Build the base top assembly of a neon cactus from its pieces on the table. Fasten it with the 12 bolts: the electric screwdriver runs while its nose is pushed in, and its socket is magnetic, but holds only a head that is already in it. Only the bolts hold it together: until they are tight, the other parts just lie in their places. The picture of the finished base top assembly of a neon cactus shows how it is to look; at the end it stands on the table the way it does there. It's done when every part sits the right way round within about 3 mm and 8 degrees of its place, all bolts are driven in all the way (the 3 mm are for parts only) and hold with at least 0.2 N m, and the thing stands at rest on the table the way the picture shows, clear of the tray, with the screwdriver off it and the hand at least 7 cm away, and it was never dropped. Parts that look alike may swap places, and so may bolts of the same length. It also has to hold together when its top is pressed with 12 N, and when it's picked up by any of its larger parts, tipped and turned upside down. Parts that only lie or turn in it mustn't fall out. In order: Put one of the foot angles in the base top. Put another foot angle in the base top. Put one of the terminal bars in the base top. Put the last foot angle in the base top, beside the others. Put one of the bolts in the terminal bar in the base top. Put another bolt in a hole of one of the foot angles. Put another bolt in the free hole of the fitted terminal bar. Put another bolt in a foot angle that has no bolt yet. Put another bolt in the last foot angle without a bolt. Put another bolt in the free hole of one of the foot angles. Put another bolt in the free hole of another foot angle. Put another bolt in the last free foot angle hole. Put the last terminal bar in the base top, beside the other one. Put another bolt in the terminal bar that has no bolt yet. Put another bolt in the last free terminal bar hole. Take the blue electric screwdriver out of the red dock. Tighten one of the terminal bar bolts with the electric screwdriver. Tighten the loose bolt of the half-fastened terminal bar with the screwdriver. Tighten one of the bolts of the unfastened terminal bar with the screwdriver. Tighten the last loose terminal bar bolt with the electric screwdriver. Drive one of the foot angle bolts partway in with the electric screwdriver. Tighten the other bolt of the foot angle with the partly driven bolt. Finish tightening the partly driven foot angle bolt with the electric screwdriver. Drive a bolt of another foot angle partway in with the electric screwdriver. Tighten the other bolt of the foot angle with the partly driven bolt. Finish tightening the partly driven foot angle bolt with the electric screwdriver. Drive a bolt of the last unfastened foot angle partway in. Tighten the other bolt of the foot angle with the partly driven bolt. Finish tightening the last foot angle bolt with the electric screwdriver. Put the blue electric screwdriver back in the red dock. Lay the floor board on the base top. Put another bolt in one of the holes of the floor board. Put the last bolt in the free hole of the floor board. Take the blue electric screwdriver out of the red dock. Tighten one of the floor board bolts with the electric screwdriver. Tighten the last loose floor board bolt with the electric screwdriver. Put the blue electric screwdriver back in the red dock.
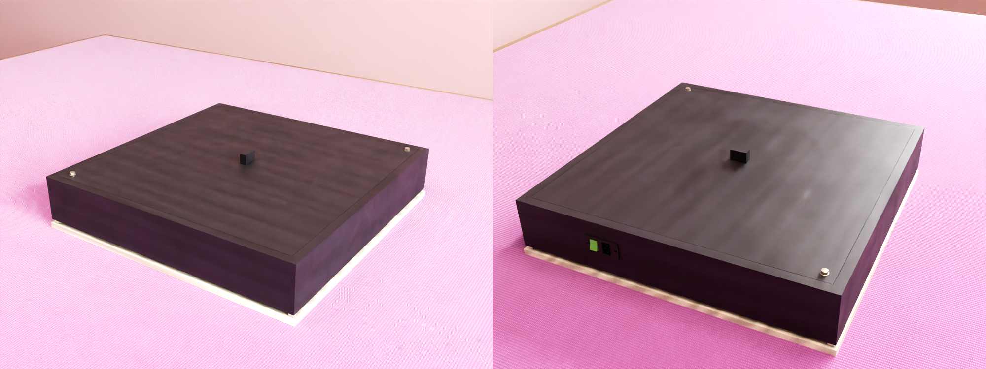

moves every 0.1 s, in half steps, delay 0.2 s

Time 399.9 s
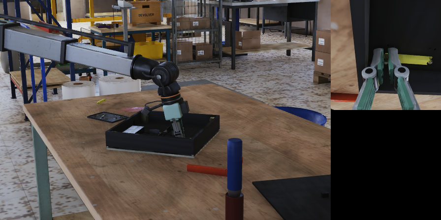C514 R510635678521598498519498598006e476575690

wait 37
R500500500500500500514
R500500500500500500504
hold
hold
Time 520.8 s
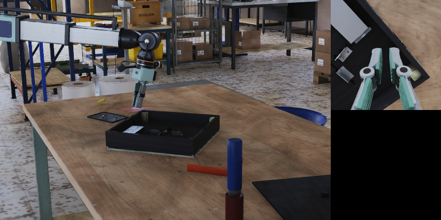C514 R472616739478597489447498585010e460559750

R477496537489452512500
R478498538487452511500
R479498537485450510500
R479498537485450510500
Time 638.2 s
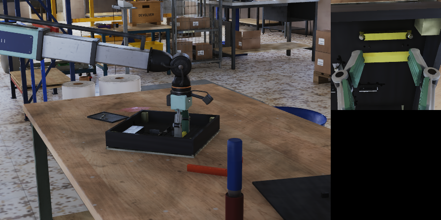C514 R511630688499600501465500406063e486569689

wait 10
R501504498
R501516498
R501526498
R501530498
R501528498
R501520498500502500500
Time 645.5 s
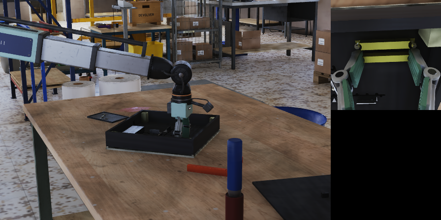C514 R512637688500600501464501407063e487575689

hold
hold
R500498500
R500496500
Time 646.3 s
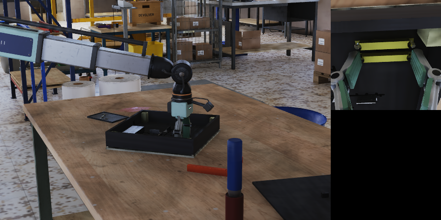C514 R512636688499600500464500407070e487574689

R500458500
R499442502
R499434502
R499438502
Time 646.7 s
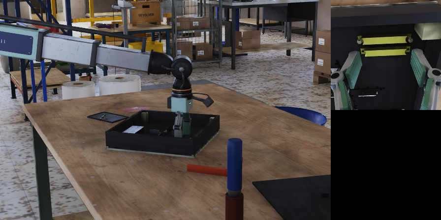C514 R512631688499600500464500407070e487571689

R499456502
hold
hold
hold
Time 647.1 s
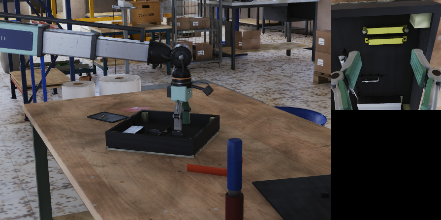C514 R512623688499600500464500407070e487563689

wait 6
B500497500
B500486500
B499469500
R502500497 B499455500
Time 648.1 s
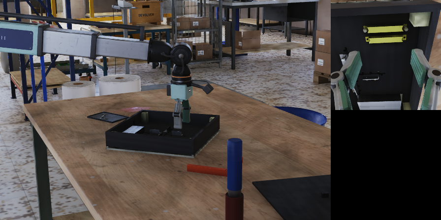C514 R512622688499600500464500407070e487562689

B500447500
B500447500
B499454500
B499468500
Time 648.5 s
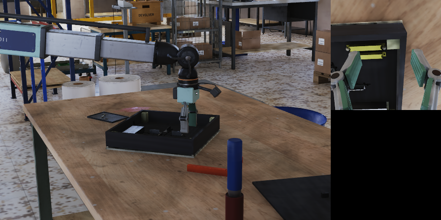C514 R516622675499600500464499407070e493562674

B500486500
hold
hold
hold
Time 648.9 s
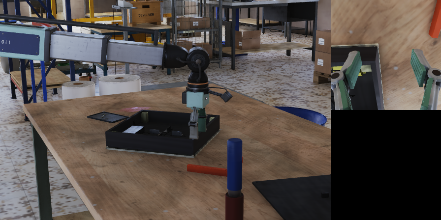C514 R523622659499600500464500407070e498562660

hold
hold
hold
hold
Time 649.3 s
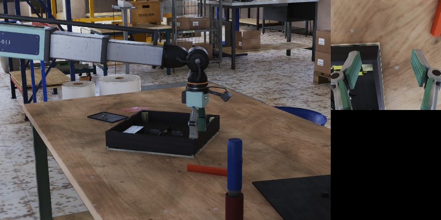C514 R523622660499600500464500407070e498562661

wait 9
R500494500
R502488501500500500503
R501482507500504500503
R500480516499508497494
R499482534498516496500
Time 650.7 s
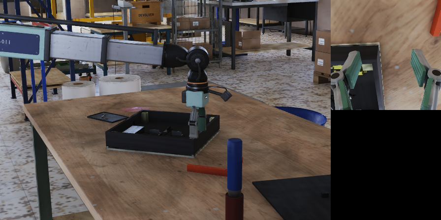C514 R523621660499600500464500407070e498561661

R496484551497522494493
R495488573495532493500
R491492589496540491493
R487494601495546493500
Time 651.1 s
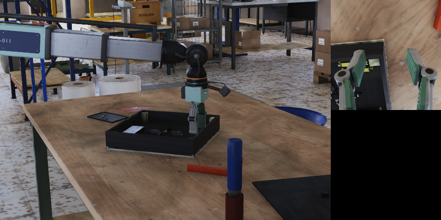C514 R523618664501600499458499409056e497559665

R483496607497550494495
R480496608498550496500
R477498609499550497493
R475498610501550498500
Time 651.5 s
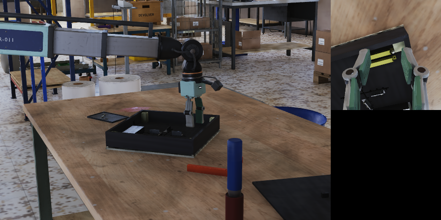C514 R521617678504600496439499421043e494558679

R473498609500552500494
R471498608502552501500
R469500607503552502494
R467502603505550503500
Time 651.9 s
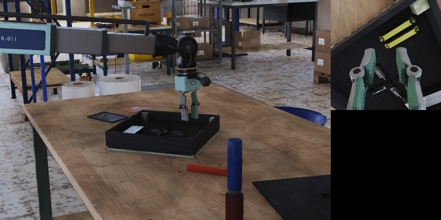C514 R518617695504600494420499440028e490558694

R465504602506550501494
R461504602506550501500
R458504603506550501496
R457504600506550501500
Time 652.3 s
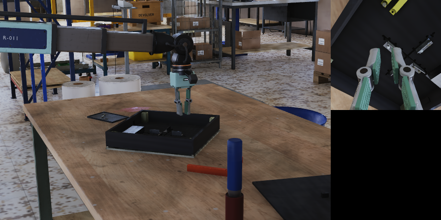C514 R513617710501600495407499464014e488558707

R457506600506550501500
R455506596506552501500
R450506596506552501500
R447504594504552500500
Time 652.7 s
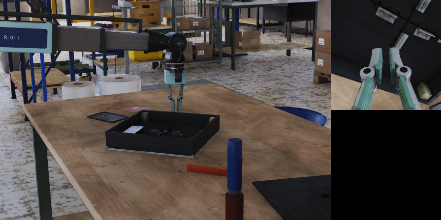C514 R506618726500600498401499490010e483558719

R445504593503550499500
R443504592503550499500
R444504590500550500500
R444506588497552501500
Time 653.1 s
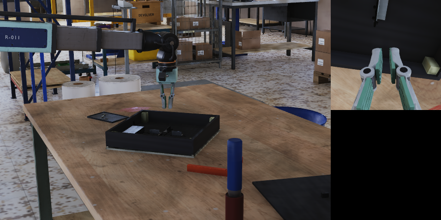C514 R499618740499600500401499517010e476559731

R442506587495552502500
R438508585493550505500
R435508583492550507500
R434508580488548509500
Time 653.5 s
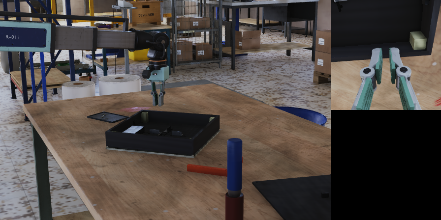C514 R491619752499600500408499540010e469559743

R433508577487548511500
R434508573486546513500
R432510567486546517500
R434512564485544519500
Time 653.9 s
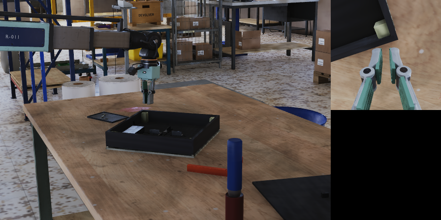C514 R481620765495600495422499562010e463561756

R435512562484544521500
R436510560484542523500
R437508559485542526500
R437508554486540529500
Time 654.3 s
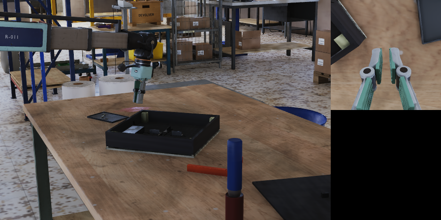C514 R470622777483598489441499581010e460563768

R438510552485538531500
R439510551486536533500
R440510549487536534500
R441512547491536536500
